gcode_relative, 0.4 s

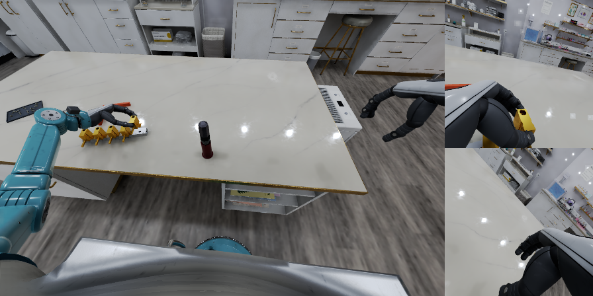R 448 -340 273, 0 0 -100, 99 17 0, 60, tips 15 9 125, 21 84 126, 4 84 125. L 574 429 90, 16 -79 -59, -97 -22 4, 37, tips 14 -19 124, 21 -71 126, 4 -72 125. Base. Camera 163 7 533, 57 6 -82, 10 -100 0

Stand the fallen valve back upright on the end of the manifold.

T1 G91 G1 X0.0 Y0.0 Z0.0 A0.0 B0.0 C0.0 S60.0
T2 G91 G1 X-0.3 Y2.2 Z-22.6 A-0.9 B-1.4 C1.2 S22.2
